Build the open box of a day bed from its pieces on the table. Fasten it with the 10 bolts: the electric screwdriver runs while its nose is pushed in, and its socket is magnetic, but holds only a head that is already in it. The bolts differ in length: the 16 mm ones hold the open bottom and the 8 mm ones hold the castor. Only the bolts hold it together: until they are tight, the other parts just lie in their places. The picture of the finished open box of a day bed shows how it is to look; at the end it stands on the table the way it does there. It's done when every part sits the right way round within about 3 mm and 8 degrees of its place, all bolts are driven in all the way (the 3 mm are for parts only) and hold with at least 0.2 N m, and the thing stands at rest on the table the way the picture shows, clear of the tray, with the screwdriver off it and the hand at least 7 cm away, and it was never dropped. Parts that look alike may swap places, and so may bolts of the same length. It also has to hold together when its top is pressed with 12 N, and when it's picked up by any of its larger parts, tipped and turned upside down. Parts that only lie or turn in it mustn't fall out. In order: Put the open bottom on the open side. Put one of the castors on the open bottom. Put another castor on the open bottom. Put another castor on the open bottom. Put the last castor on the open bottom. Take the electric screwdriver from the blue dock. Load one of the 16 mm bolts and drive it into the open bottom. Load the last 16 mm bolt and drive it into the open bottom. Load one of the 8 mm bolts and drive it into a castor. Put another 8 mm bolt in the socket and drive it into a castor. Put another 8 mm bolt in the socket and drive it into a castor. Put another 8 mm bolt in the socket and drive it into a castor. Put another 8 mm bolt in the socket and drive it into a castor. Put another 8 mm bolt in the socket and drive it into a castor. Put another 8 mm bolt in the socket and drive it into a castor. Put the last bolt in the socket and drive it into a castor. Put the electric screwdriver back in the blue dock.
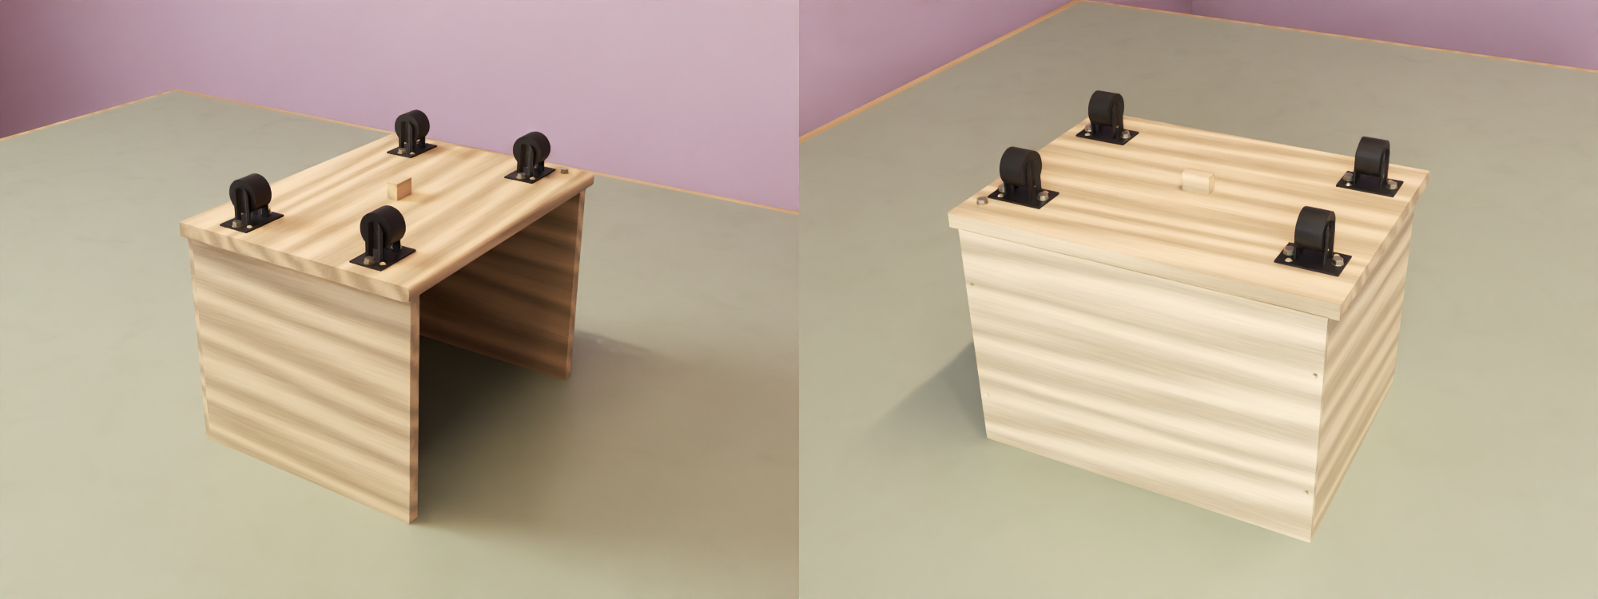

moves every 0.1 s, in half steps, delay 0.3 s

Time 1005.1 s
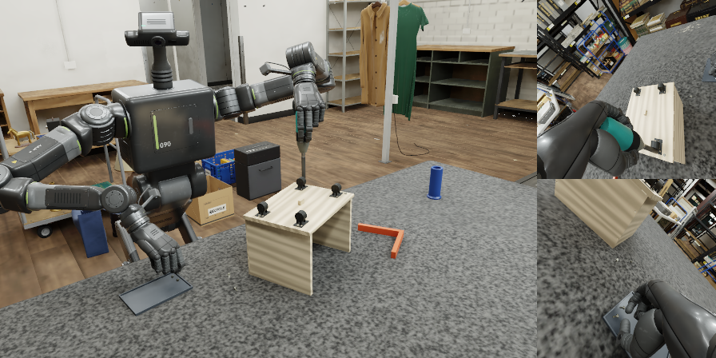C521 R429646470500600506590503456002t518534607i518559608m506543574r490540566l479539560e330589481 L523580522500600497492503600029t516477624i524432626m506433625r490457556l478459551e542549612

hold
hold
hold
hold
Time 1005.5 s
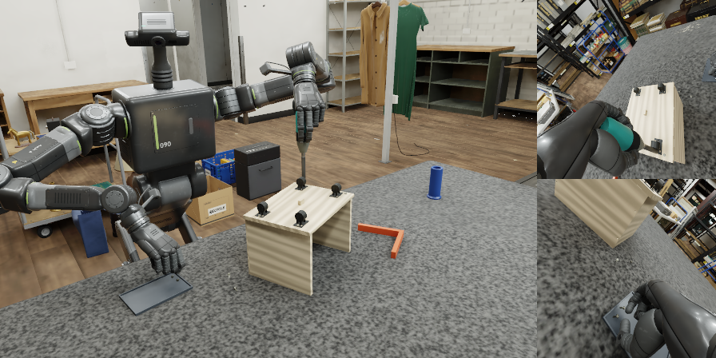C521 R429646470500600506590503456002t518534607i518559608m506543574r490540566l479539560e330589481 L523580521500600497492503600029t516477624i524432626m506433625r490457556l478459551e542549612

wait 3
Lt502474492
hold
hold
L498498502
L498502502t502474492
L498506502
hold
L500506502i498514496
Lt502474492
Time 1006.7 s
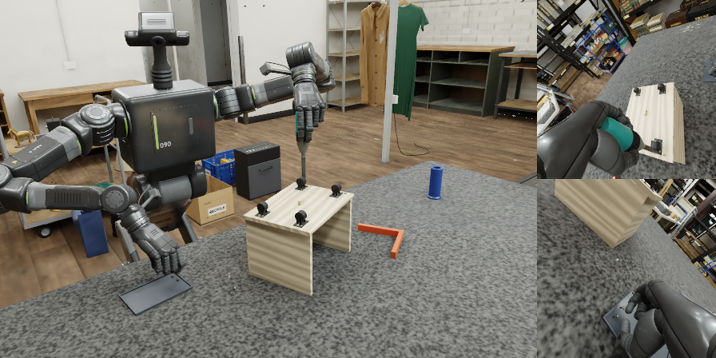C521 R429646470500600506590503456002t518534607i518559608m506543574r490540566l479539560e330589481 L523580521500600497492503600029t515477624i524433625m506433625r490457556l478459551e542549612

hold
hold
hold
Le504524491
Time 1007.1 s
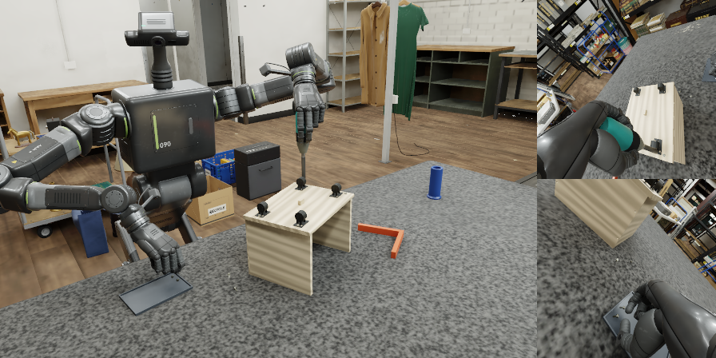C521 R429646470500600506590503456002t518534607i518559608m506543574r490540566l479539560e330589481 L523580521500600497492503600029t515477624i524433625m506433625r490457556l478459551e542549612

Re500500500 L498506500
Le503518495
Re501488504
L499508504e503514497
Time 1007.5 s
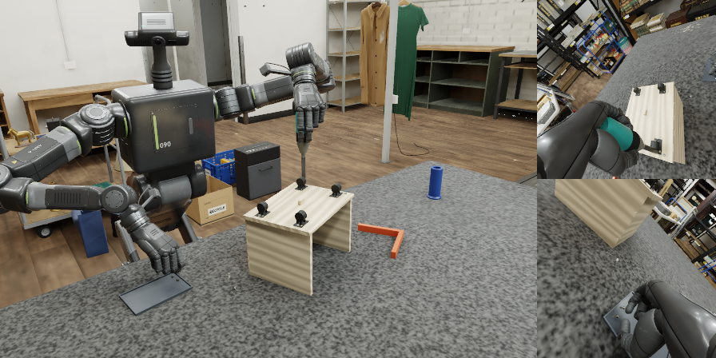C521 R429646470500600506590502456002t518534607i518559608m506543574r490540566l479539560e330590481 L523580522500600497492503600029t515477624i524433625m506433625r490457556l478459551e542550611

L498500502
L500510502
L500504502
hold
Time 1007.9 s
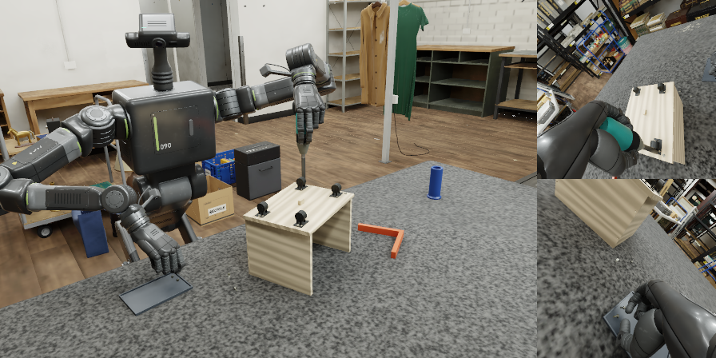C521 R429645470500600505590502456002t518534607i518559608m506543574r490540566l479539560e330589481 L523580521500600497492503600029t515477624i524433625m506433625r490457556l478459551e542551611

Lm501512496
hold
R500500502t500499500i500501500 L500506502
R503506505500498500500
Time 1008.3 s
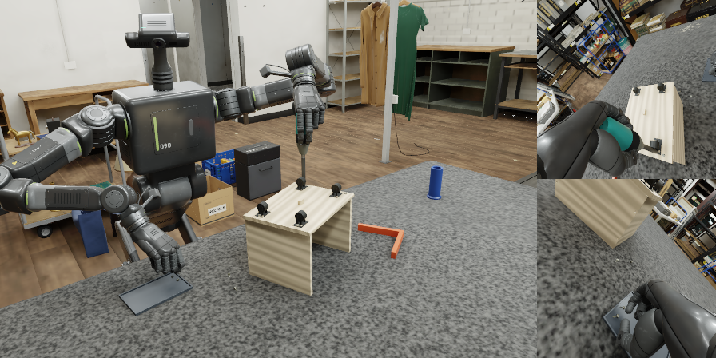C521 R429646470500600506590503456002t518534607i518559608m506543574r490540566l479539560e330590481 L523581521500600497492503600029t515477624i524433625m506433625r490457556l478459551e543553611

R508514508500494500500i500502500
R508518508500492500500t500499500i500501500 Lm499512496
R508518508
R505516505
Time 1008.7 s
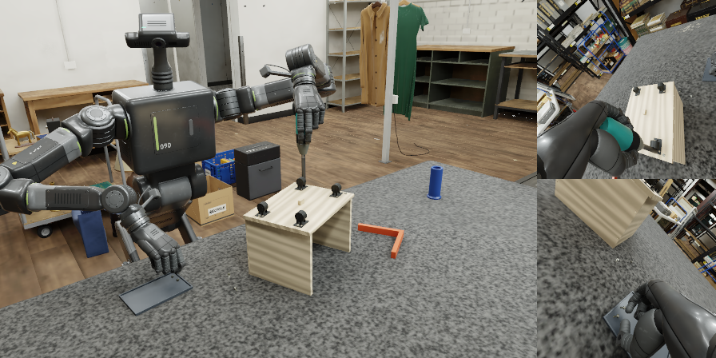C521 R429647470500600506590503456003t518534607i518560608m506543574r490540566l479539560e330590481 L523581521500600497492503600029t514477624i524433625m507432625r490457556l478459551e543553611

R505514503500498500500
hold
hold
hold
